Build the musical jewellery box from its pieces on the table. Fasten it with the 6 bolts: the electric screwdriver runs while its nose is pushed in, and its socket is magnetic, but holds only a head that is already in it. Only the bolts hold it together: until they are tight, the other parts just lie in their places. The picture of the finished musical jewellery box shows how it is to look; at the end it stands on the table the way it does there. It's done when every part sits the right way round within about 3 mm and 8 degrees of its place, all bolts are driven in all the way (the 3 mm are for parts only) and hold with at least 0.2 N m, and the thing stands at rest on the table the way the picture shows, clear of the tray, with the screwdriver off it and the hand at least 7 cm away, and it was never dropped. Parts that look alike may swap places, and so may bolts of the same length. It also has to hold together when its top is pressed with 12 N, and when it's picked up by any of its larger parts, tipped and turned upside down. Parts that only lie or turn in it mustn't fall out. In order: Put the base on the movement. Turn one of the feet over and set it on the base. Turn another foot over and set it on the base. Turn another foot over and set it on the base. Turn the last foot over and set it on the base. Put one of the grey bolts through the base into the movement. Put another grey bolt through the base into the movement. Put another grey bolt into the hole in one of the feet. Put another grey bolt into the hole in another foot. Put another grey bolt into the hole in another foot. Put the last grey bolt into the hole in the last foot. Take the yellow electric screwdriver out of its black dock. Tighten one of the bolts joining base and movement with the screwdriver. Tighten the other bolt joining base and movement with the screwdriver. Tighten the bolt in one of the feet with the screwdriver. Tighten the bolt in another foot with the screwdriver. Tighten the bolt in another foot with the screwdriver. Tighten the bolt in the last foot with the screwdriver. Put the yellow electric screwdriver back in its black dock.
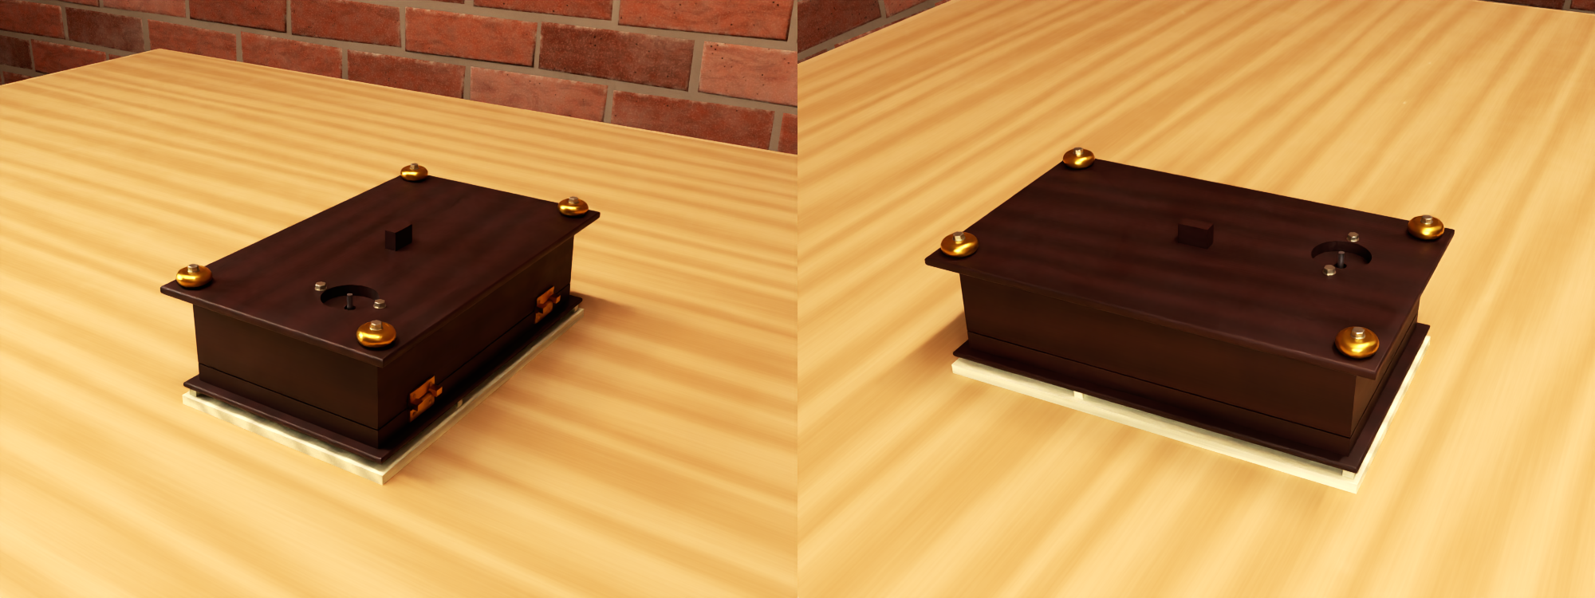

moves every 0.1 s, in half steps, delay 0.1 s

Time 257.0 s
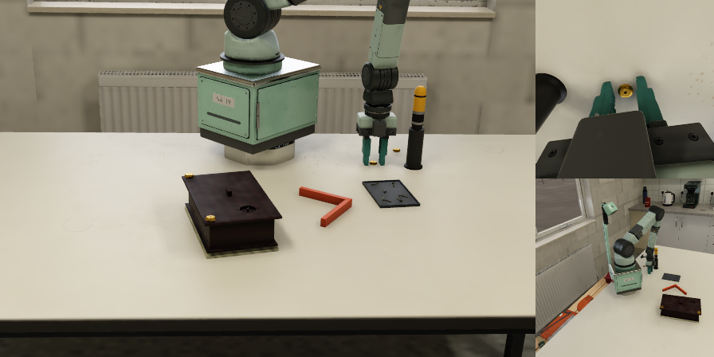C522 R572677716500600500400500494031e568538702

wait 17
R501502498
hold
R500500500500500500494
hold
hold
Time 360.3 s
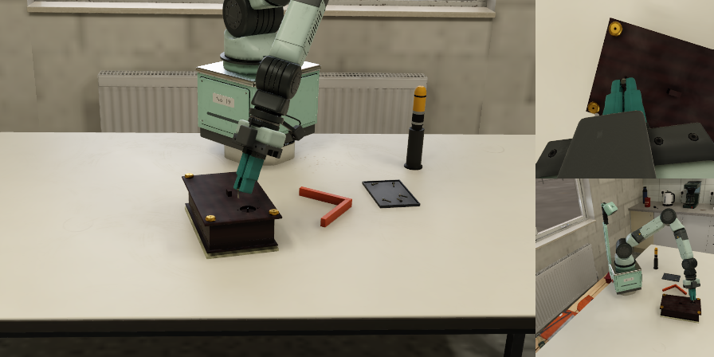C522 R490649599471592473432500573006e532533662

hold
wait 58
R500504500
R500508500
R500512500
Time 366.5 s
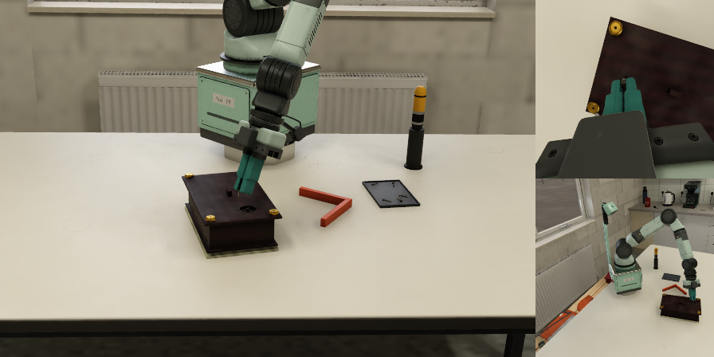C522 R490649599471592473432500573006e532533662

R498512499
R498512499
R501512498
R501512498
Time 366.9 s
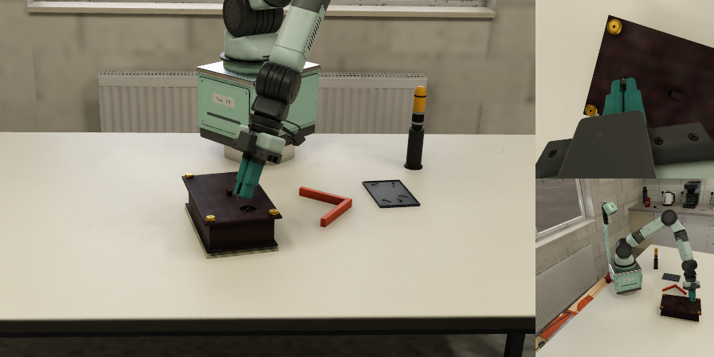C522 R490651599471592473432500573006e532534661

R500512500
R500510500
R500506500
R498504499
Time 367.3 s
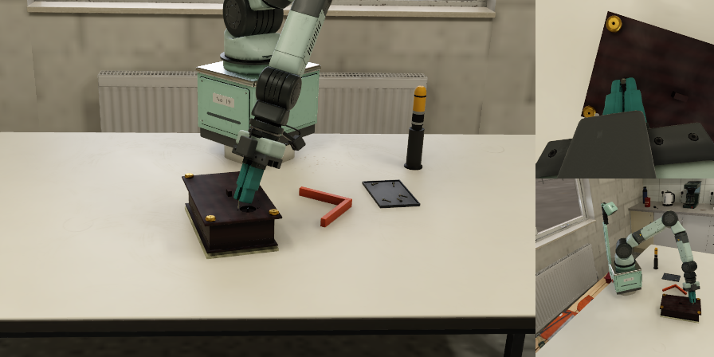C522 R490654599471592473432500573006e531536660

R498504499
hold
R500502500
R500502500
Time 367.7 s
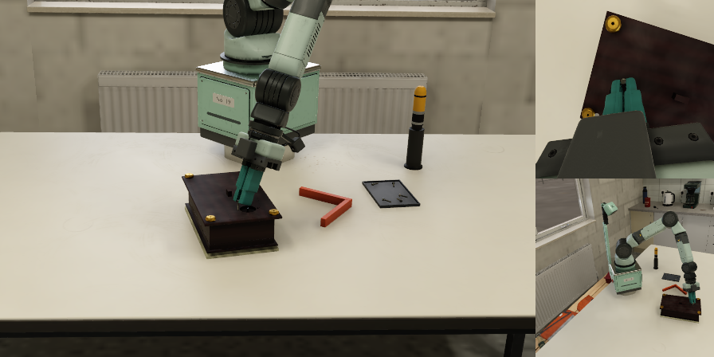C522 R490655599471592473432500573006e531536659

R500504500
hold
R500500500
hold
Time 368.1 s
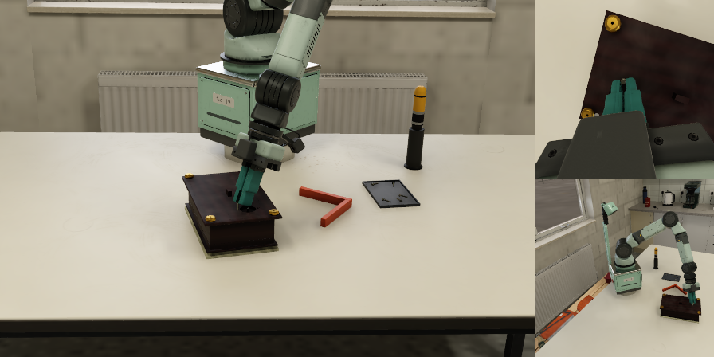C522 R490655599471592473432500573006e531537659

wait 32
R500502500
hold
R500504500
R500504500
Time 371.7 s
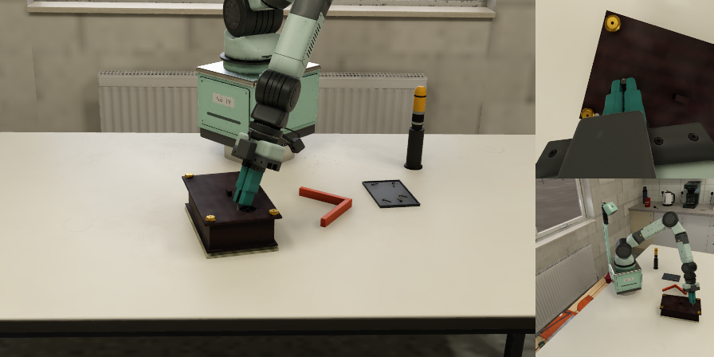C522 R490655599471592473432500573006e531537659

hold
R500502500
R499504502
hold
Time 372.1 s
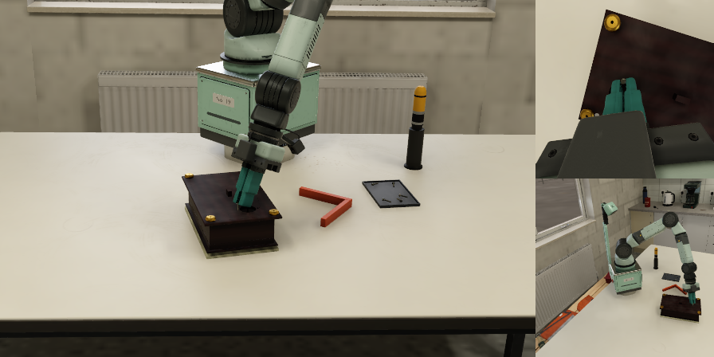C522 R489656599471592473432500573006e531537659

hold
hold
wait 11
R500500500500500500514
R500500500500500500508
